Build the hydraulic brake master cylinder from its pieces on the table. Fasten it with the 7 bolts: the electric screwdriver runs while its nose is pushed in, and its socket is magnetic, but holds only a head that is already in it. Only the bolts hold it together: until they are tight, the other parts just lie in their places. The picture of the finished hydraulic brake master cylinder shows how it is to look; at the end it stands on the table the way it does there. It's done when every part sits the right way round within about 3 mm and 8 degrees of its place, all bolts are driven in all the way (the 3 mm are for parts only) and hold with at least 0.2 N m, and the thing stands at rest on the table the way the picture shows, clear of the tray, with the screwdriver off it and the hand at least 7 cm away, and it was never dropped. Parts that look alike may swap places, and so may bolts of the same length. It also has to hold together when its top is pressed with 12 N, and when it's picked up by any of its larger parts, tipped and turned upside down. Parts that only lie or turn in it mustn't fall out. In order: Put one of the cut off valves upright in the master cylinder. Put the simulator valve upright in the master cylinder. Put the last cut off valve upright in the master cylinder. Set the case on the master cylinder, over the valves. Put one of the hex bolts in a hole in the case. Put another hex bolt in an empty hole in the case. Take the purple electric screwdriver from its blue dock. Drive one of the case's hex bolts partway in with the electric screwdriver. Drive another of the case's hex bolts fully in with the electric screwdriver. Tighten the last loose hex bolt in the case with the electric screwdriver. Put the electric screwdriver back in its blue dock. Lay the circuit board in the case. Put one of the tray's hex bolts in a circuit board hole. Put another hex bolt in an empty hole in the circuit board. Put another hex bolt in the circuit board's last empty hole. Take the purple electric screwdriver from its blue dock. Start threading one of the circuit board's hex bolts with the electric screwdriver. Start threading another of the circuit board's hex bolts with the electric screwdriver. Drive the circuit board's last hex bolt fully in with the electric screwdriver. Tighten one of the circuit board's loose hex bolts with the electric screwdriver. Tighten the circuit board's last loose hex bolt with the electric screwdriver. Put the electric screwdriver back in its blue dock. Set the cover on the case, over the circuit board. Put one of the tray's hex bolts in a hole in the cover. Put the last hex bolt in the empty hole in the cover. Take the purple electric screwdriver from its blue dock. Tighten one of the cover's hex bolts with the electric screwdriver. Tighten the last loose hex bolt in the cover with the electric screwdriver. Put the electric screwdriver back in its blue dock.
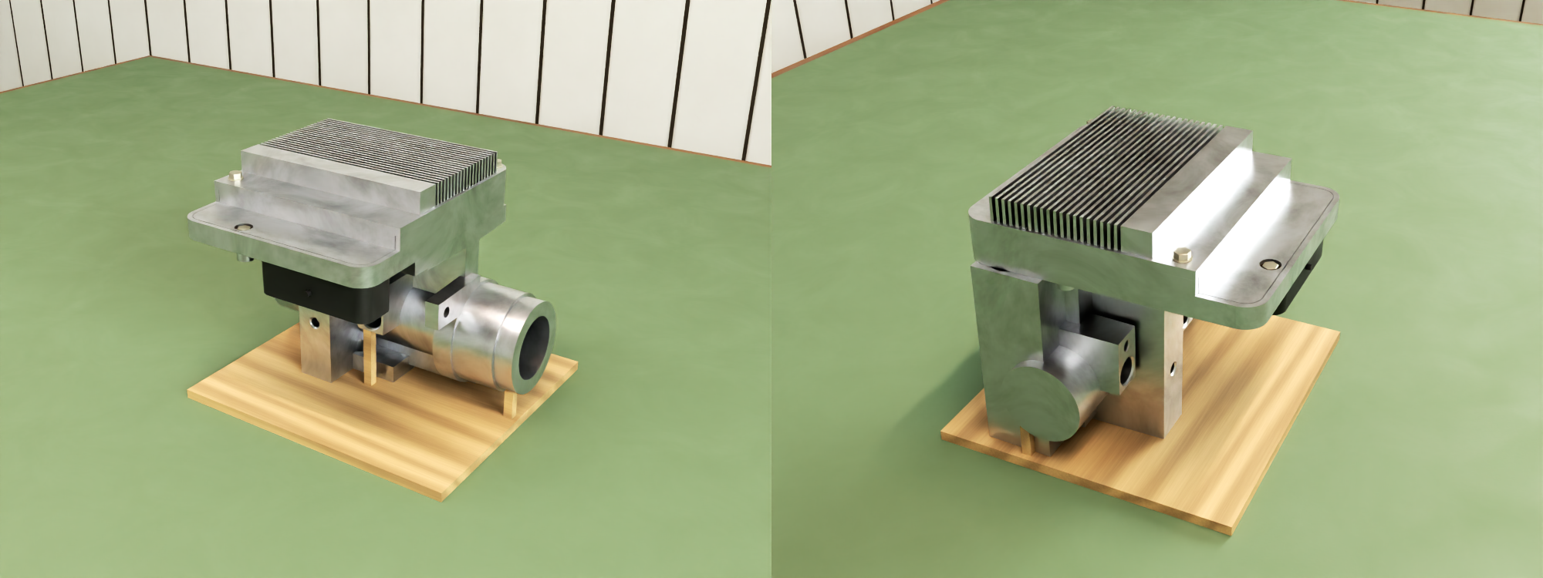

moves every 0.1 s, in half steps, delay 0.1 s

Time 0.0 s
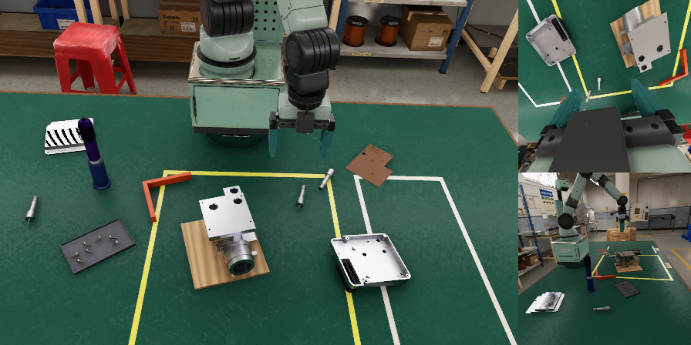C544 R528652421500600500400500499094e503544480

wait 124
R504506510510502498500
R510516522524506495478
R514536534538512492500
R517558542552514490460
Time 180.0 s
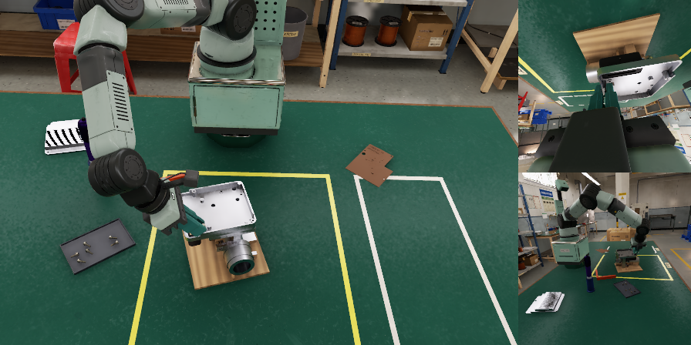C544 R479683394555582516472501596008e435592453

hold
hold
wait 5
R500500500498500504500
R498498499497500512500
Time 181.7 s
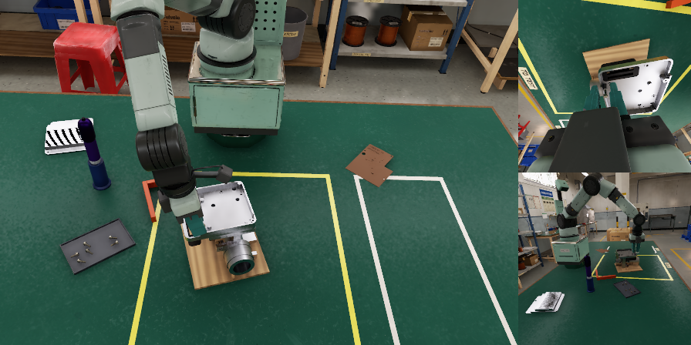C544 R478682394517598504472501596021e452574453

R500496500492500525500
R500498500495500517500
R500498500498500510500
hold
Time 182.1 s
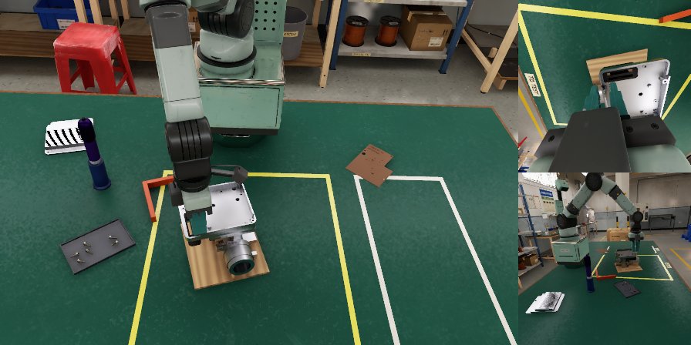C544 R478681394501600500472501596021e463568453

R500500500
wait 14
R498500499
hold
R498500499
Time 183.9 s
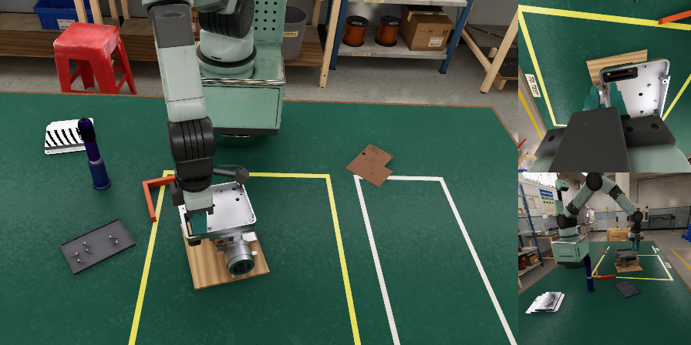C544 R478681394500600499471501596021e464568453

hold
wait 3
R500500500500500500497
hold
R500500500500500500497
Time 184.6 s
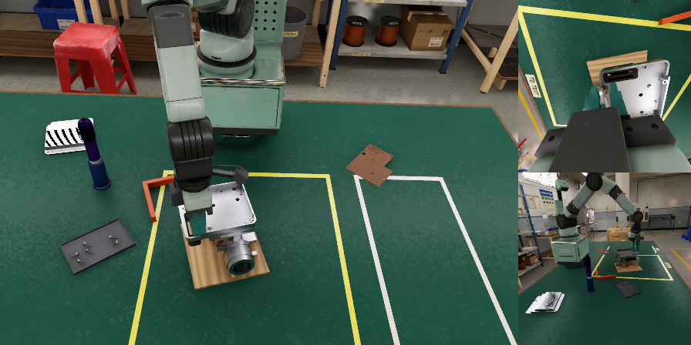C544 R478681394500600499472501596018e464568453

hold
R500500500500500500497
hold
R500500500500500500497
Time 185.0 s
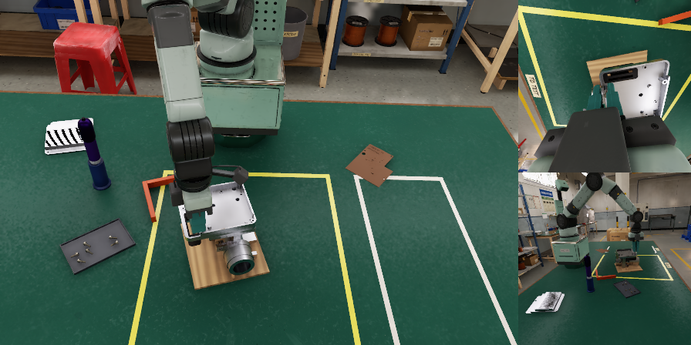C544 R478681394500600499472501596012e464568453

hold
R500500500500500500497
hold
hold
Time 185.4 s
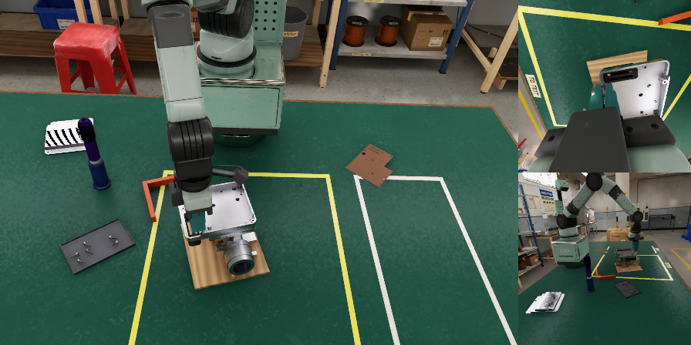C544 R478681394500600499472501596007e464568453

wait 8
R500496500
R500486500
R512480507501506498500e498488510
R539482521503518493500
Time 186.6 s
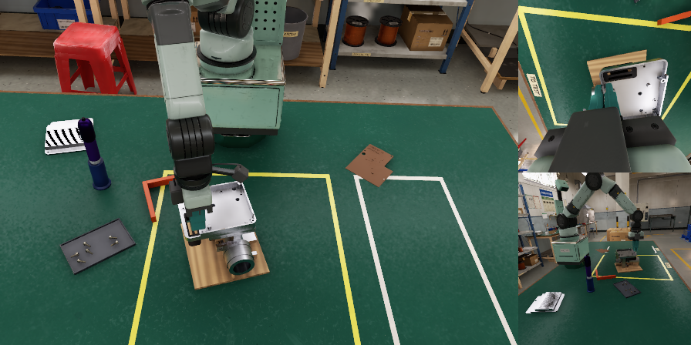C544 R478679394501600499472501596007e464567454

R566490534506530485500
R586498543508538482500
R587506541510540482500
R568514533508528486500
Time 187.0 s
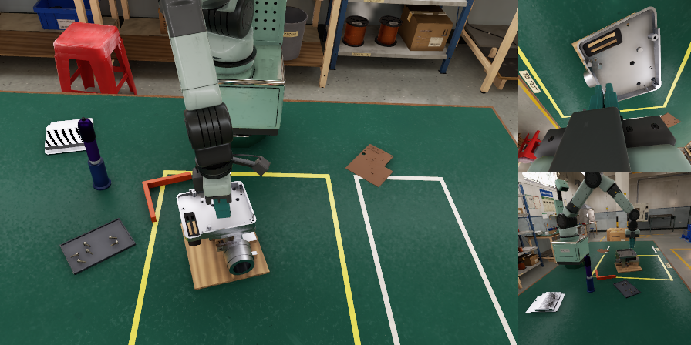C544 R493677402512599503495498600007e467563456

R546520524506516492500
R521522511
R505522504
R500520500e493514491
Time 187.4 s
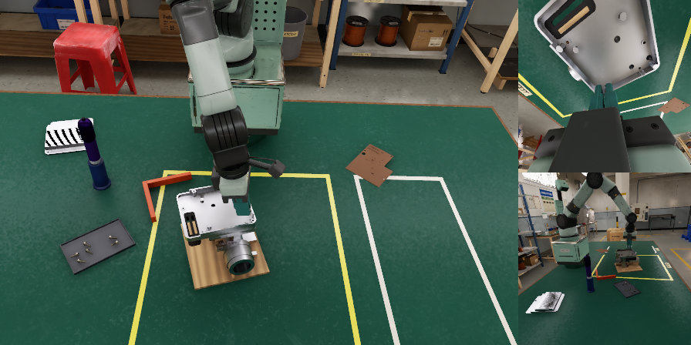C544 R502682406517598505506494600007e470564455

R500516500
R498510499
hold
hold
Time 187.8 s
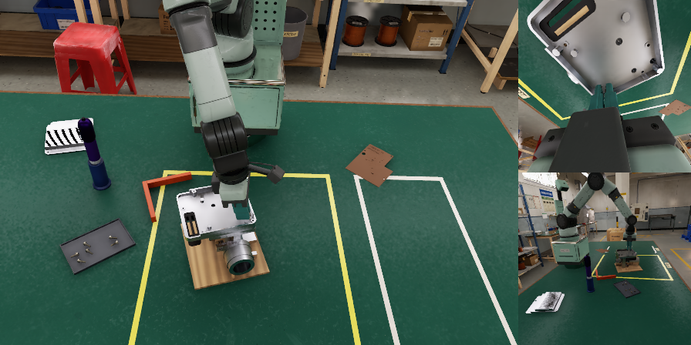C544 R501685406517598505506494600007e469566453

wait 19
R502502501
R502504501
R500506500
hold
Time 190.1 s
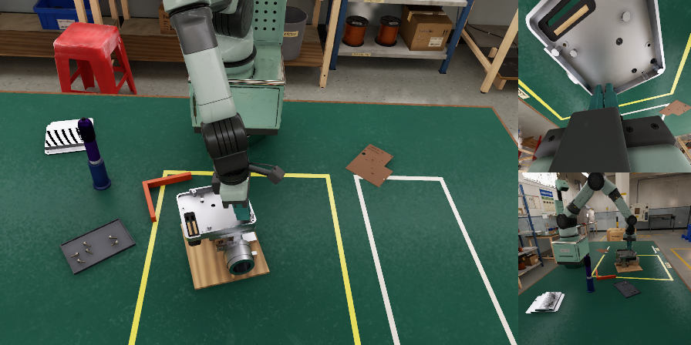C544 R502685406517598505506494600007e469566453

hold
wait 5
R503502499
R502502501
hold
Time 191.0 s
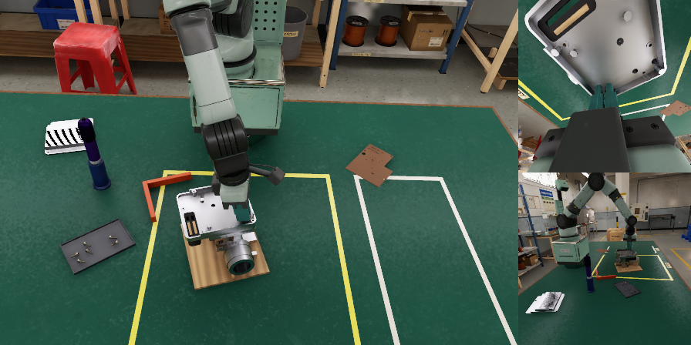C544 R502686406517598505505494600007e469567452

hold
hold
R498500499
R498502499
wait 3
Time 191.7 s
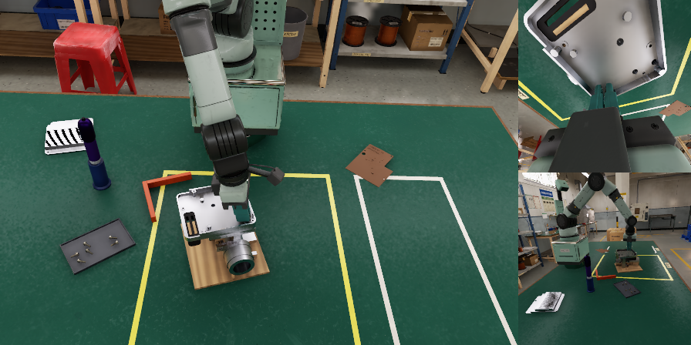C544 R502686406517598505506494600007e469567452

R500502500
hold
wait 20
R500500500500500500504
hold
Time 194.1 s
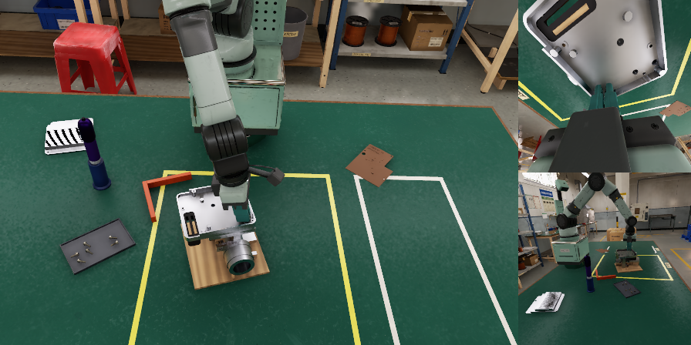C544 R502686406517598505506494600007e469567452

hold
hold
hold
hold
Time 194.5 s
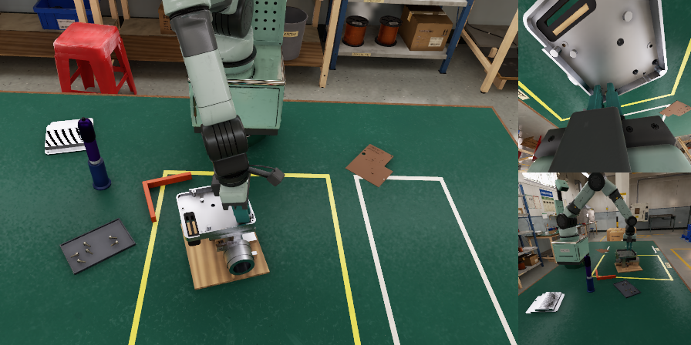C544 R502686406517598505506494600011e469567452

R498498499
R496488498
R496478498
R496474498
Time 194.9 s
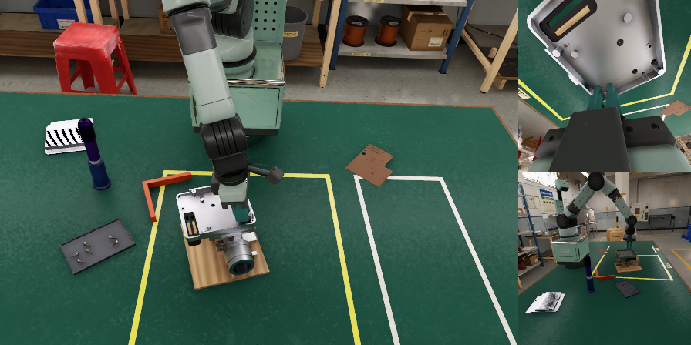C544 R501684405517598504506494600011e469567453

R494474499500500500519
R496480500
R498484499
hold
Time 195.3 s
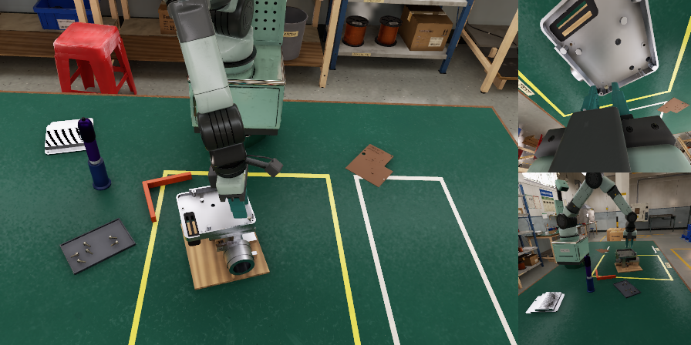C544 R500680405517598504506495600030e468564455

hold
R500500500
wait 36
R494494499
R480482500498502499500
R459474500496506494500
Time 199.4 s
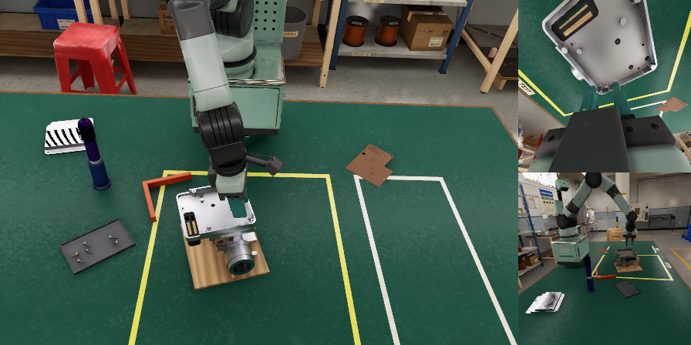C544 R500678405517598504506494600030e468563456

R434478498492510488500
R412488493489514485496e413500537
R403496493489516480500
R403504493490518478500
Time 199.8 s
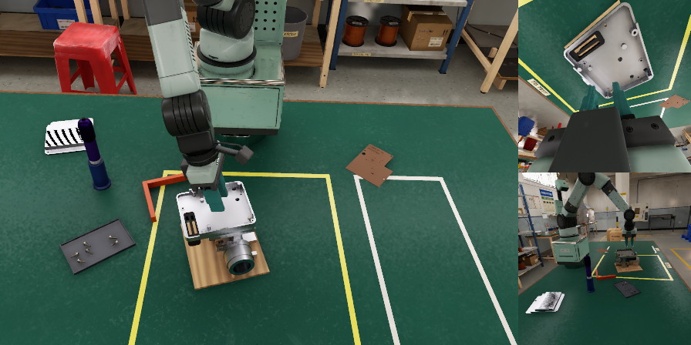C544 R486674404524597497513499599030e456561463

R400512495492518479500
R400516495492516479490
R402518495490516478500
R400522495492518479500e407560545
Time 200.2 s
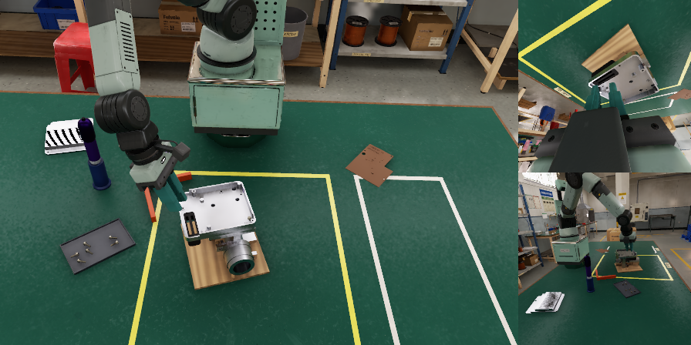C544 R465676403539591487525503597016e435567471

R404522496492516479500
R404526496492514479500
R406532495493514480500
R409540494495512481500
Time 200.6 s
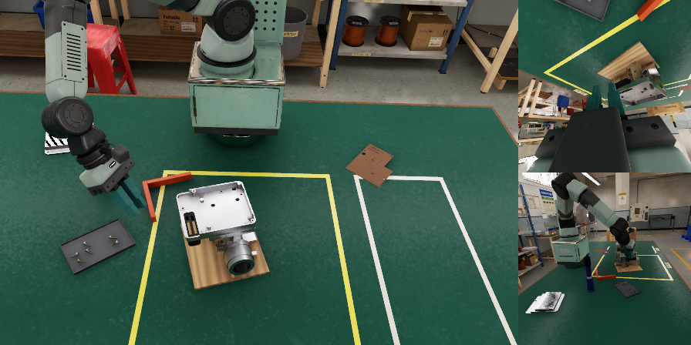C544 R443681402550583476537504593016e417581480

R412548493495512481500
R419554492496510483500
R424566496498508488500
R434574498499504493500e480594496
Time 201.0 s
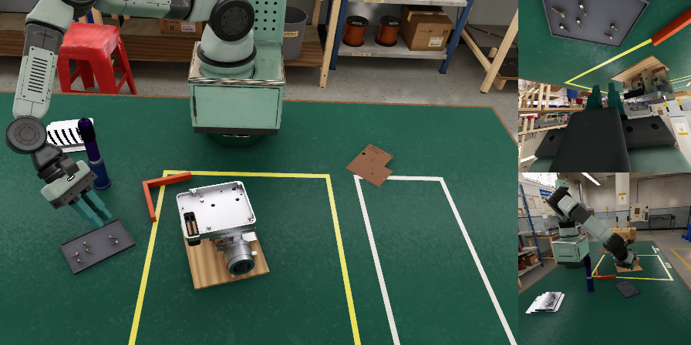C544 R424691401559574469545501589016e407600483

R454574500
R473568502
R489548500
R496534498
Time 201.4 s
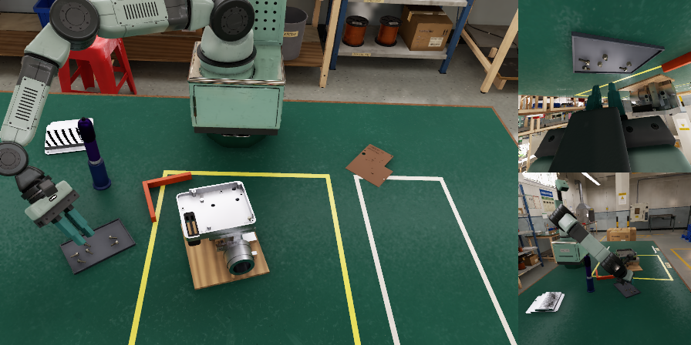C544 R414706401561572467547500588016e404617481

R499526497
R500522500500502500500
R500512500
hold
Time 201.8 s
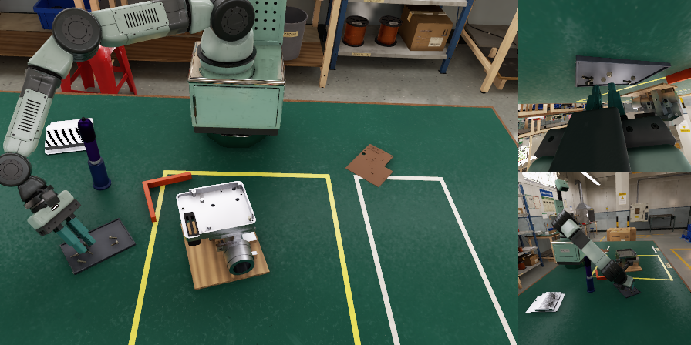C544 R413712401561572467547500588016e405622480

hold
hold
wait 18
R502504501
R502508501
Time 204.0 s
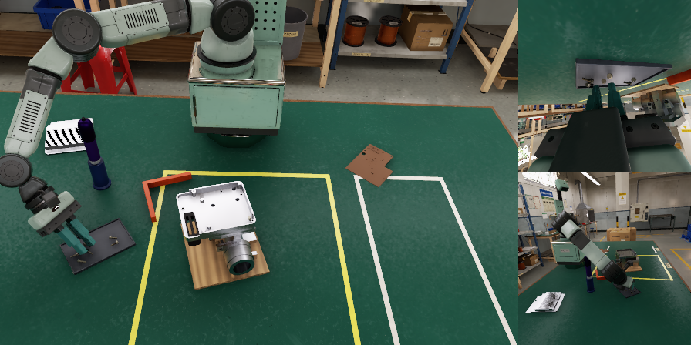C544 R413713400561572467548500588016e405623480

R502510501
R500510500
R500510500
R500508500
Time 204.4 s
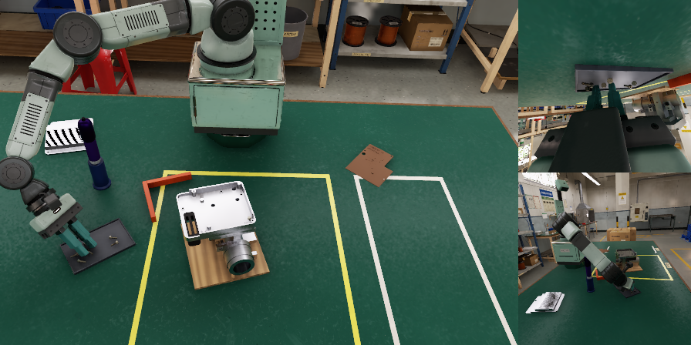C544 R413715401561572467548500588016e405624480

R500500500
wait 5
R500500500500500500497
hold
hold
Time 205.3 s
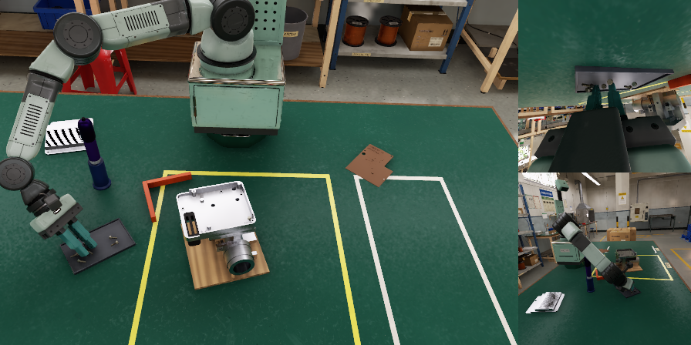C544 R413715401561572467548500588013e405624480

R500500500498500499497
hold
R500500500500500500497
hold
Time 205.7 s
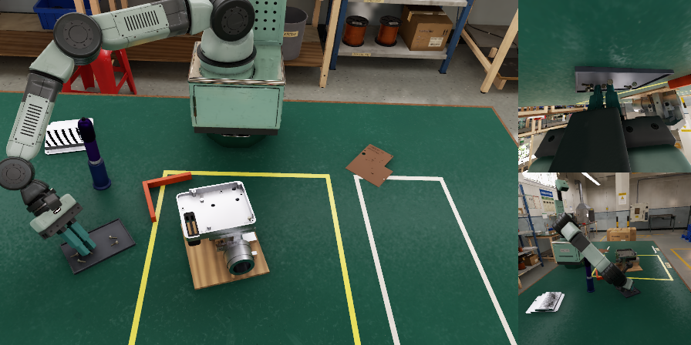C544 R413715401561572466548501588009e405625480

hold
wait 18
R500490500
R502478501
R503454499
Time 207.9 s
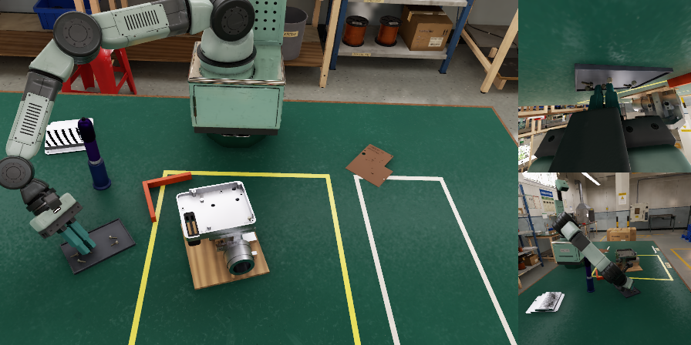C544 R413714401561572467548500588008e405624480

R507434499499498502500
R521418496489488511500
R538416497477476518500
R547424496468468525500
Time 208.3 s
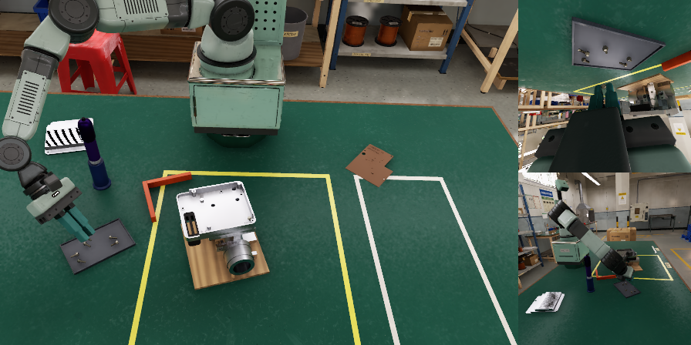C544 R417699400559573466542508590008e405612482

R551442498463462530500e502440531
R551454498464458535500
R551460498464458535500
R551466498466458533500
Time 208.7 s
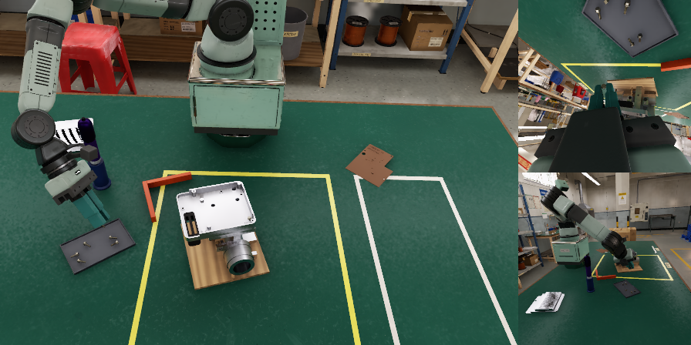C544 R428687399552577462510539592008e405597488

R549470497468458534500
R549474497468458534500
R551476498467458536500
R551478498471456538500
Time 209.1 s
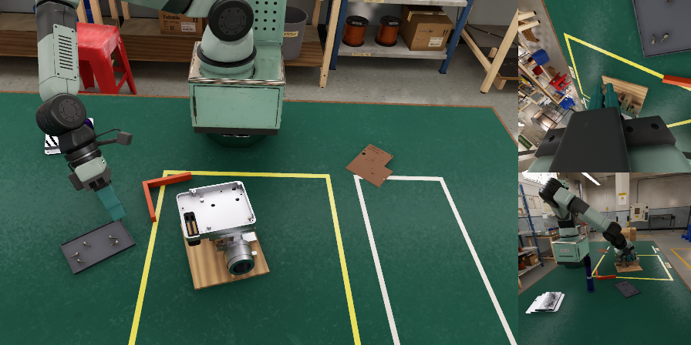C544 R439681399544579458469558576008e408588490

R550480495473456538500
R550482495474456537500
R551484498475456537500
R551486498475456539500
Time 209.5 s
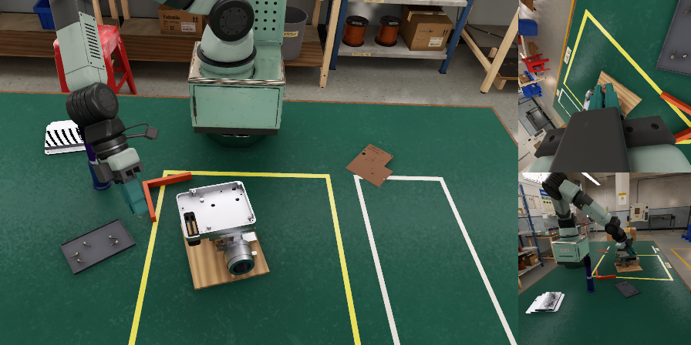C544 R450676398536581454432556547008e414579488

R550488495476456540500
R550490495478456541500
R554492497480456542500
R559496499482456542500
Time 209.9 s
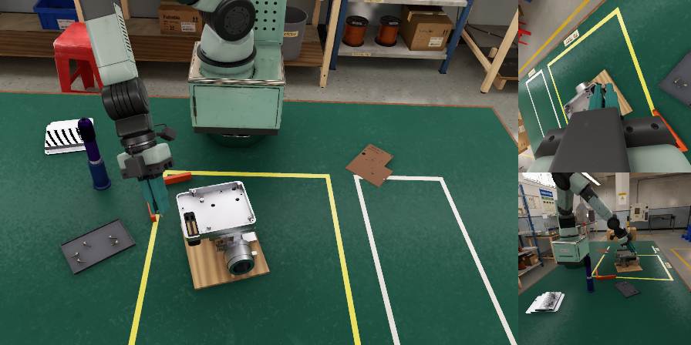C544 R461674397526582450408536511008e426568481

R562498498482456542500
R566502498484462537500
R571510496489468532500
R552518496494482519500
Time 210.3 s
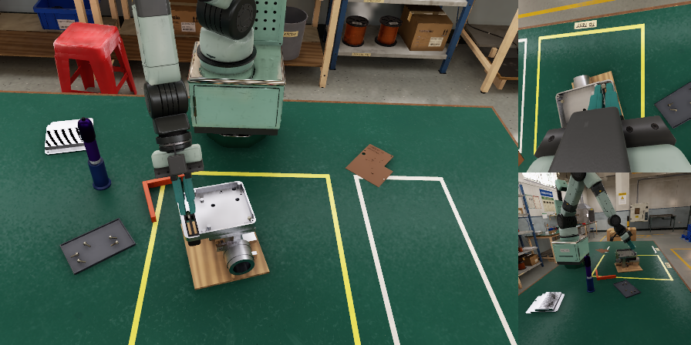C544 R475674397518582446403508478008e454556470

R531526498497492507500
R511528500
R502524501
R500514500
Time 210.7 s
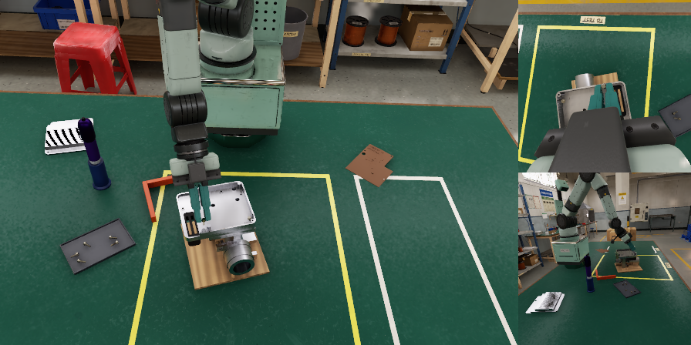C544 R481679397517582446404501472008e468557463

hold
hold
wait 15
R500504500
R499510497
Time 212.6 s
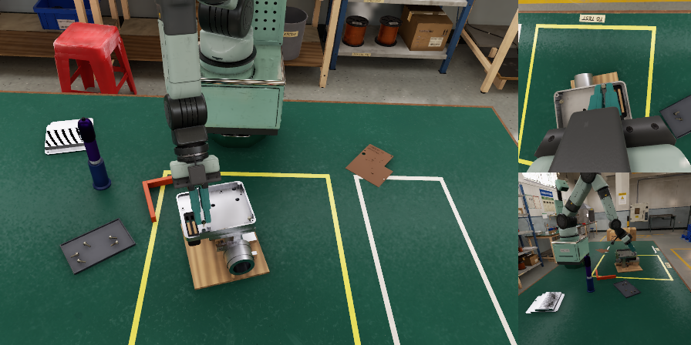C544 R481681397517582446404501472008e468558461

R499510497
R499508497
R500504500
R500504500
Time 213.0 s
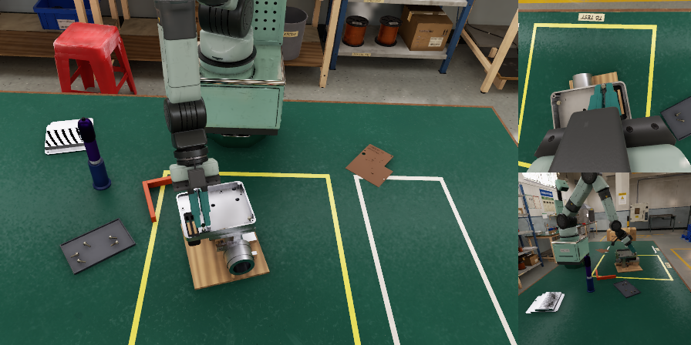C544 R480683396517582446404501473008e468559460

R500504500
R500504500
R500500500
hold
R500500500
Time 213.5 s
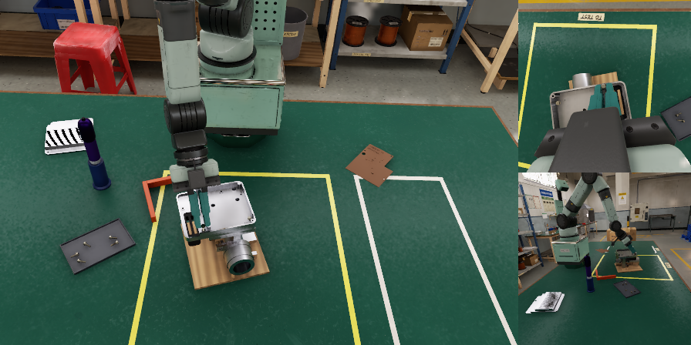C544 R480683396517582445404501473008e468559459

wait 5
R500500500500500500513
hold
hold
hold
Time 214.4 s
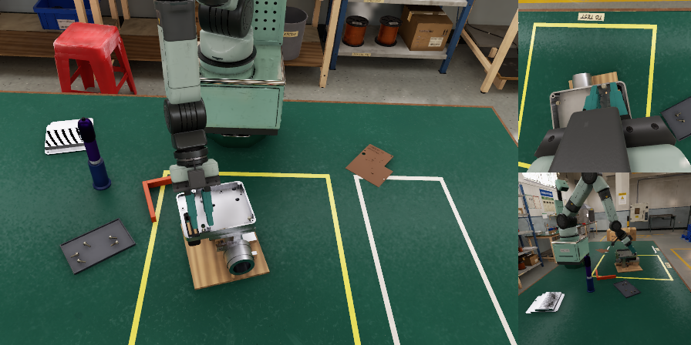C544 R480683396517582446404501472021e468559459

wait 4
R500500500502500501500
R499500502509500504500
R499498502517500505500
R499498502523500508500
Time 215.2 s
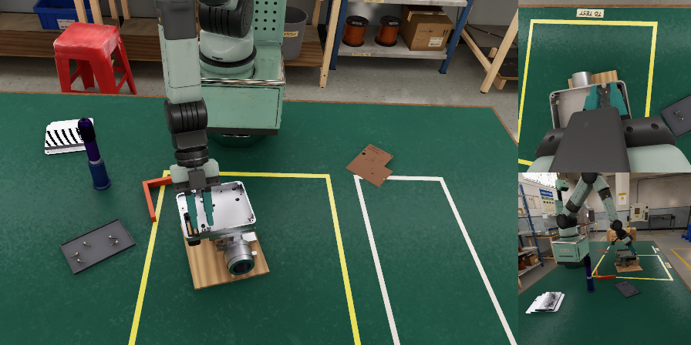C544 R480683396515585449404501472021e468559460

R499498502529500508500
R501498503531500509500
R499496502533500510500
R499496502535500510500
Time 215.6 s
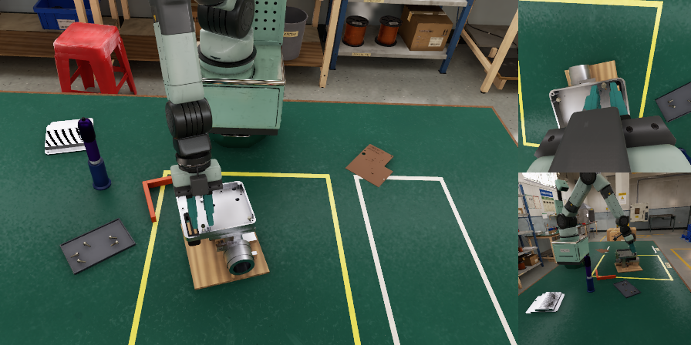C544 R480683397510595469404501473021e463560461

R499496502533500510500
R501498503531500509500
R500498500527500509500
R500498500519500506500
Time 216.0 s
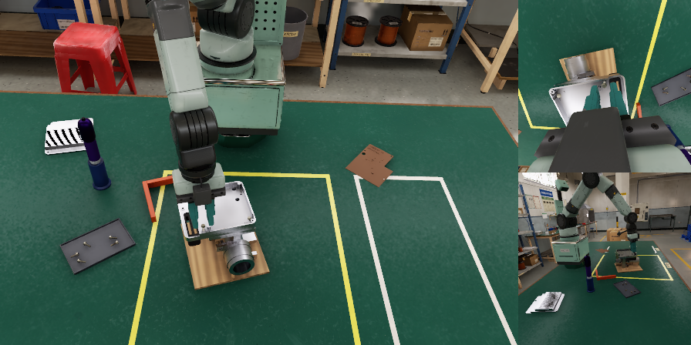C544 R480682397503600492404500473021e462564457

R499498502512500503500
hold
R500500500502500501500
hold
